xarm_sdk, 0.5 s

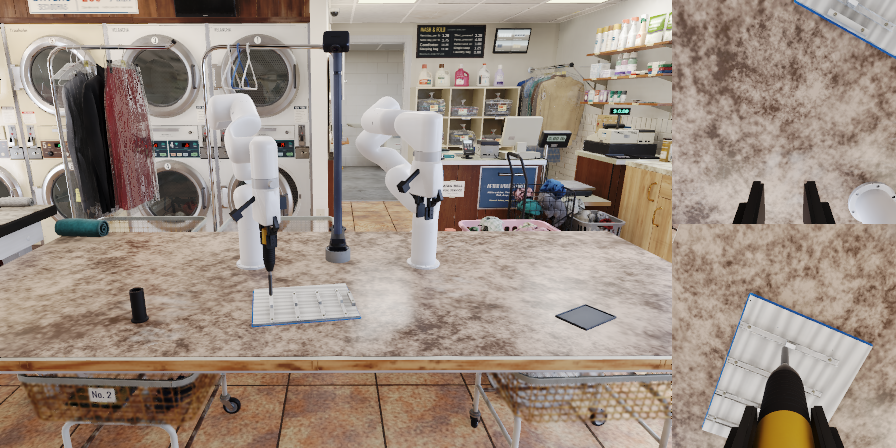R 459 -203 233, 0 1 -100, -85 -53 -1, 35. L 398 259 300, 0 0 -100, -82 -58 0, 26. Camera 1715 -6 627, -96 0 -27, 0 100 0
right.set_servo_cartesian([458.9, -203.0, 233.5, -179.6, 0.6, -58.1])
right.set_gripper_position(336)
left.set_servo_cartesian([397.8, 258.9, 299.5, 179.9, 0.2, -54.8])
left.set_gripper_position(251)

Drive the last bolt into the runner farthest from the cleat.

right.set_servo_cartesian([514.4, -193.7, 229.4, -179.7, 0.6, -71.8])
right.set_gripper_position(0)
left.set_servo_cartesian([397.9, 258.9, 299.7, 179.8, 0.2, -54.8])
